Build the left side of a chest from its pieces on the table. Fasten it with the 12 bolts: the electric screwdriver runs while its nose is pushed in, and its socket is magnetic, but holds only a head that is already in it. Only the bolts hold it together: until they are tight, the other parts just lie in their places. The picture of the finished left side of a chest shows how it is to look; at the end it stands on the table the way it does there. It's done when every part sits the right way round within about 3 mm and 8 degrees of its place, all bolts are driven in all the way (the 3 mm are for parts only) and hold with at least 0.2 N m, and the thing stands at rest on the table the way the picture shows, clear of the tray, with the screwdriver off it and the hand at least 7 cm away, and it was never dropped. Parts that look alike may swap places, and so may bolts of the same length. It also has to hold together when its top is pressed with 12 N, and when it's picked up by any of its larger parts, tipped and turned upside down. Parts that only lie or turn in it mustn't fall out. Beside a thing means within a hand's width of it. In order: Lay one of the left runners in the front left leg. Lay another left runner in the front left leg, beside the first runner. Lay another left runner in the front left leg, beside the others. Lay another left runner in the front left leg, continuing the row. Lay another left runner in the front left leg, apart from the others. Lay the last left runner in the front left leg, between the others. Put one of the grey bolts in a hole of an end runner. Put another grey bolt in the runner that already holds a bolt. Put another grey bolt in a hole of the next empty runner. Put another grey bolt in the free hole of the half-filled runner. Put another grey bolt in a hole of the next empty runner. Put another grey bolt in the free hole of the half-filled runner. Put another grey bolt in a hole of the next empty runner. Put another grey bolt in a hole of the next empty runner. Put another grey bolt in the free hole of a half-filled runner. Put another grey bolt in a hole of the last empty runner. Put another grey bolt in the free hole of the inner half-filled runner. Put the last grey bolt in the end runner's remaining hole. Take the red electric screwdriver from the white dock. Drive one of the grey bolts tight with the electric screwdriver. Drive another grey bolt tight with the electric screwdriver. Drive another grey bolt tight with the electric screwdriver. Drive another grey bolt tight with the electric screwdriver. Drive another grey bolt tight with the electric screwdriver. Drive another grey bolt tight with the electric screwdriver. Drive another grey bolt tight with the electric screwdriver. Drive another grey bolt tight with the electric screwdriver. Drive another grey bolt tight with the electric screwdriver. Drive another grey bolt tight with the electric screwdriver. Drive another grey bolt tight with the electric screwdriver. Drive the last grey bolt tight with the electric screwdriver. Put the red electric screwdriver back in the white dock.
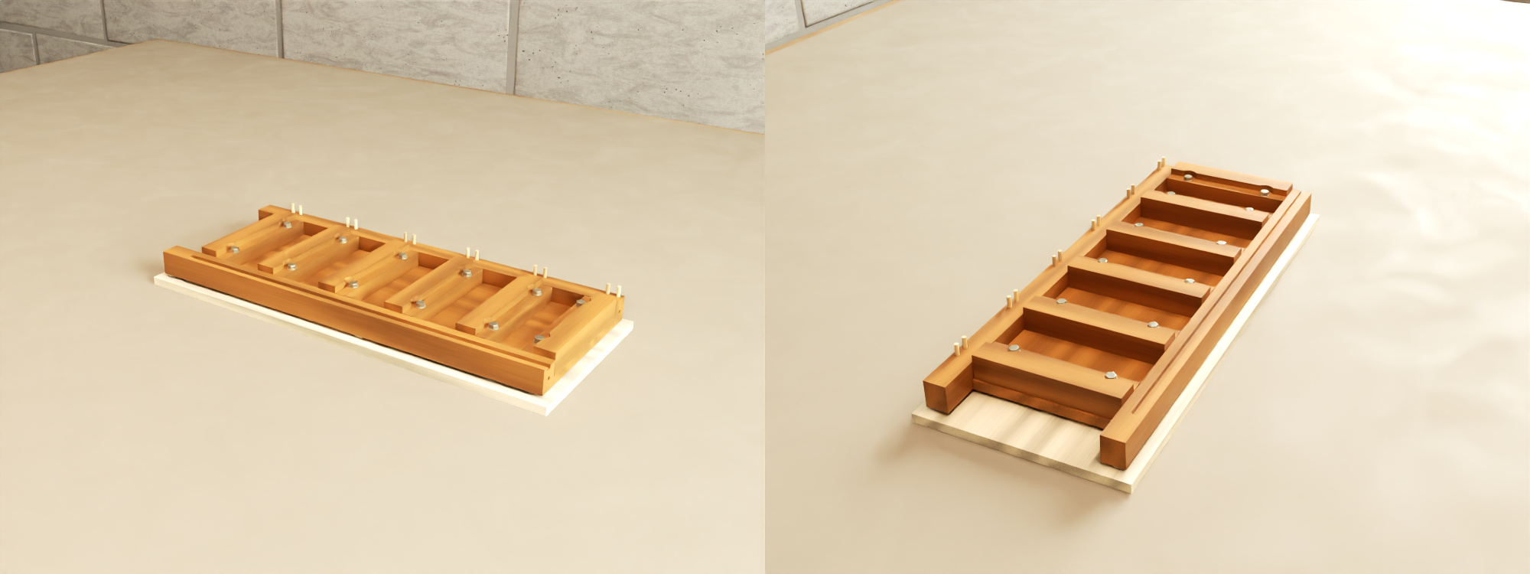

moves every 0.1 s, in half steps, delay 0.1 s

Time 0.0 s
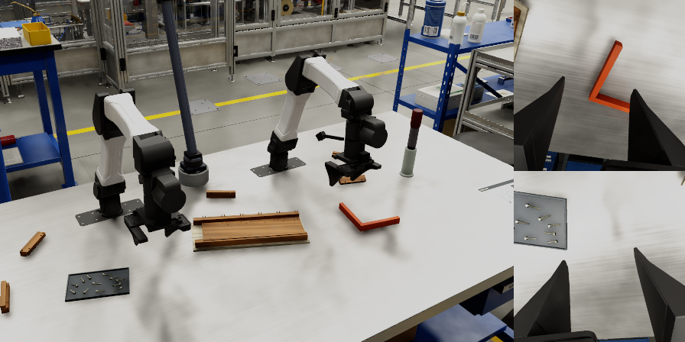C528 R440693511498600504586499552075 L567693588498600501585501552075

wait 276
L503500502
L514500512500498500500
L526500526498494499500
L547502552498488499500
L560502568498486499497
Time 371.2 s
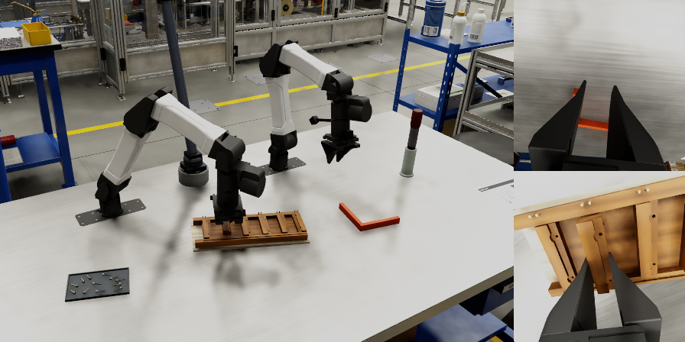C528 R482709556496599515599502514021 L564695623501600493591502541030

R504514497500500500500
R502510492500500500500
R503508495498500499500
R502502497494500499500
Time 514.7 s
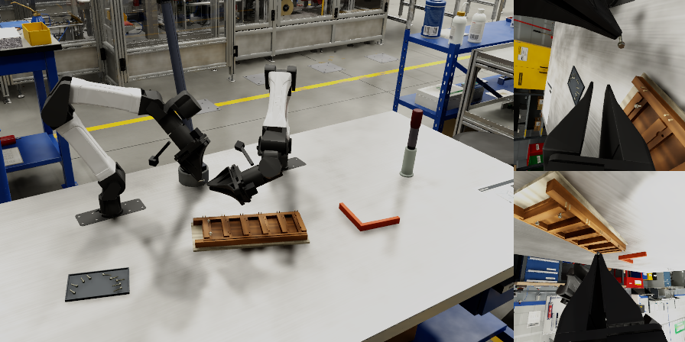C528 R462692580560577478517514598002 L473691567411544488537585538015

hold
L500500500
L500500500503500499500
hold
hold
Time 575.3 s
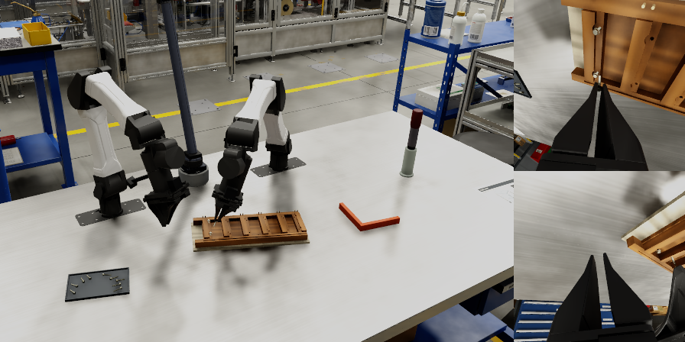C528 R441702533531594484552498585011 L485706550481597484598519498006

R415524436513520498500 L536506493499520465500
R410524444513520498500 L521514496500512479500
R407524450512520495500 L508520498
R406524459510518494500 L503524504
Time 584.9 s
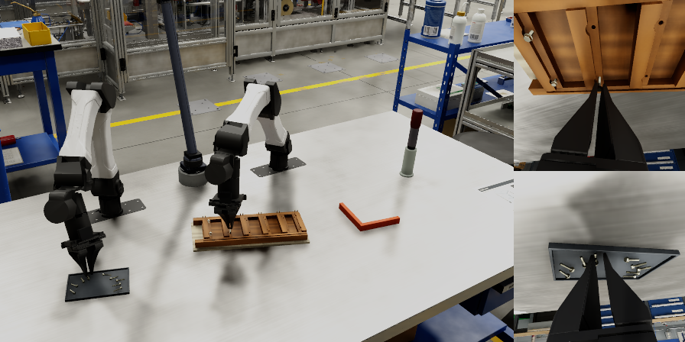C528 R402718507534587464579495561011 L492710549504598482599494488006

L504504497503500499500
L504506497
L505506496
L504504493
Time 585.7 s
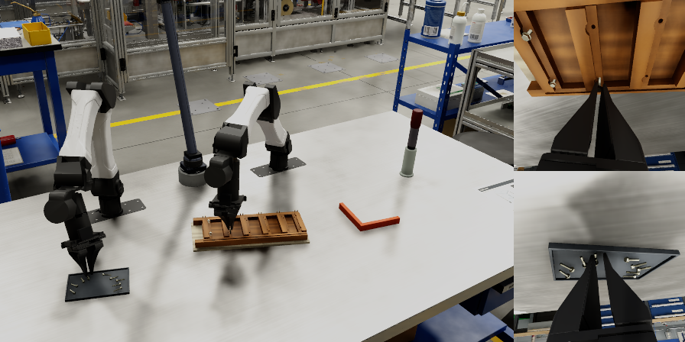C528 R403718507534587464579495561011 L492710548504599484599494487006

L501502498
L503500499496500500500
L500496500
hold
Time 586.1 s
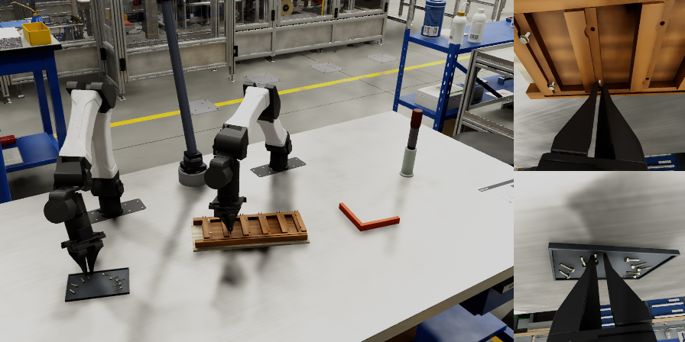C528 R403718507534587464579495561011 L492711549504598483599494487006

hold
hold
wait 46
R502504501500500500497 L501494498
R501500498 L501498498500500500500
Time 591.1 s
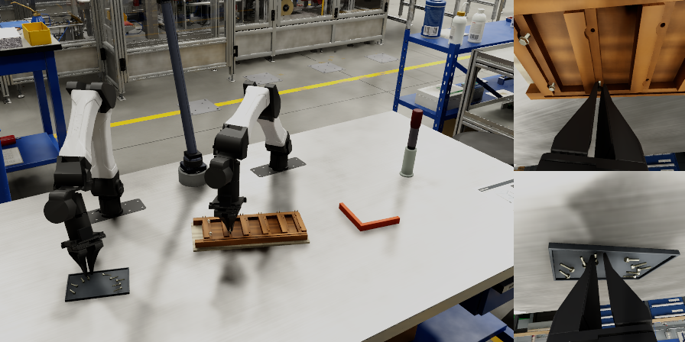C528 R403718507534587464579495561006 L492712549504598483599494487006

R498498499499500502497 L498500499500500500508
hold
L500502500500500500514
L501502498500500500504
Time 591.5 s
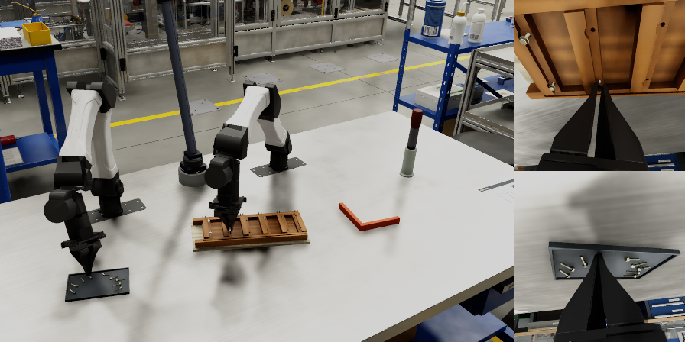C528 R403718507534587464579495561002 L492711549504599483599494488020

L498500499500500500495
L500494500
L505484498
L500472500
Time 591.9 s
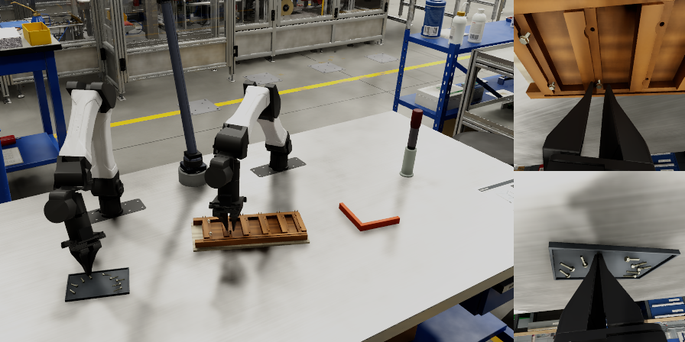C528 R403718507534587464579495561002 L492710549504599484599494488015

L499464497
L503470499
L500480500
L501492503500500500503
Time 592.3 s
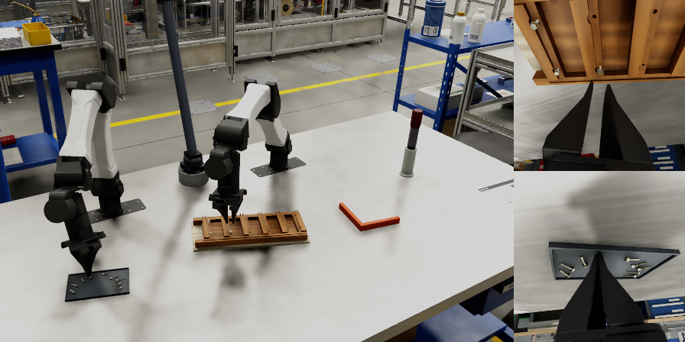C528 R403718507534587464579495561002 L492705549504598483599494488015

L501494498
L501498498500500500495
L499496497
hold
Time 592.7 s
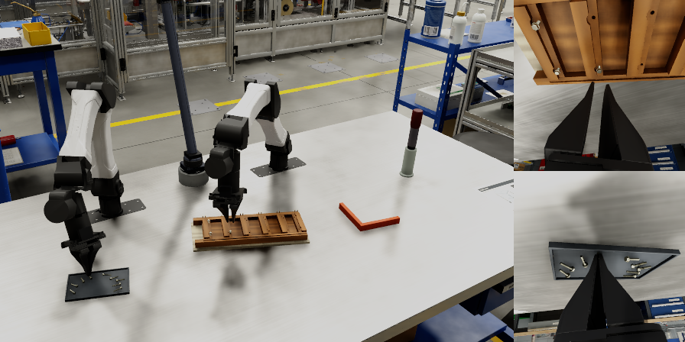C528 R403718507534587464579495561002 L493704549504598483599494488013

hold
hold
hold
hold
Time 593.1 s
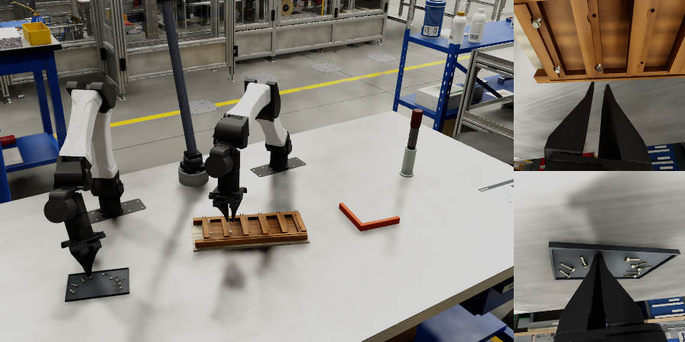C528 R403718507534587464579495561002 L492704548504598483599494488013

hold
hold
hold
hold
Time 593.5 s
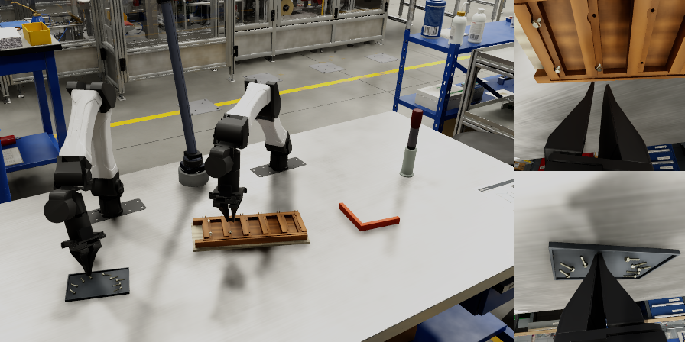C528 R403718507534587464579495561002 L492704548504598483599494488013

hold
hold
hold
hold
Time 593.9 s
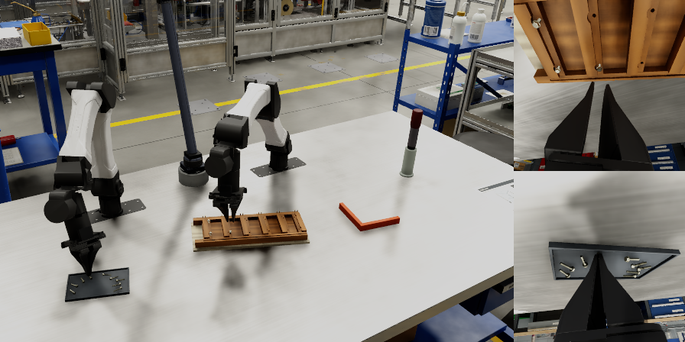C528 R403718507534587464579495561002 L492704548504598483599494488013

hold
hold
hold
hold
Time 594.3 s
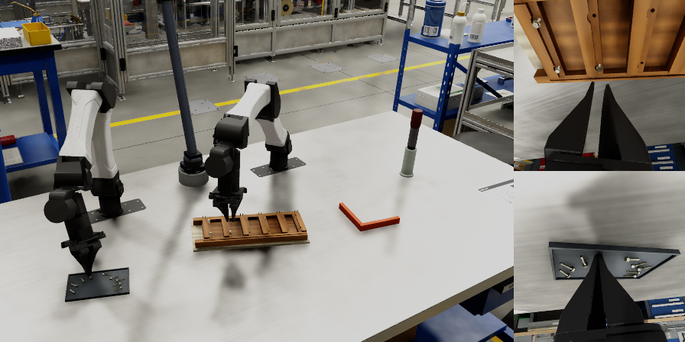C528 R403718507534587464579495561002 L492704548504598483599494488013

hold
hold
hold
hold
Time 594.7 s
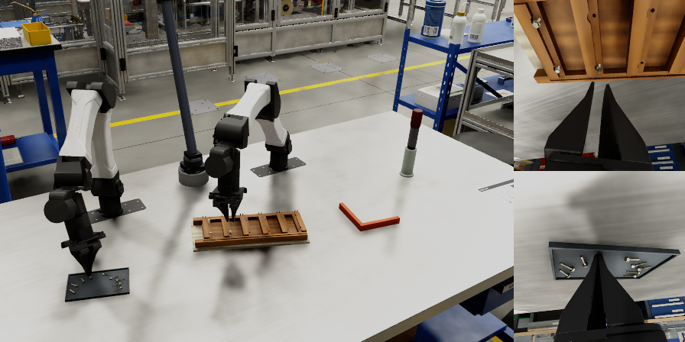C528 R403718507534587464579495561002 L492704548504598483599494488013

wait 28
L500504500
R499492497 L492510493500494509500
R499486497 L485516482497486517500
R504474497498498499500 L461524467496478532500
R511464497497494498500 L447526452495470545500
